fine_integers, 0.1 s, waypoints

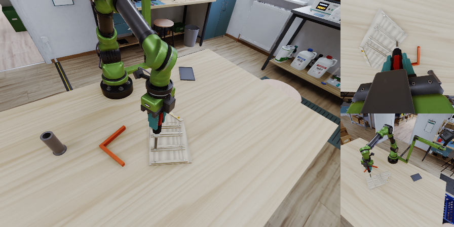R 445 -29 195, 1 -3 -100, 34 -94 3, 28. Camera 703 -203 584, -50 44 -74, 59 80 8
44457,-2856,19465,30605,5304,4,2844

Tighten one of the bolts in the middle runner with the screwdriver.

44918,-3574,19567,30937,5351,8,0
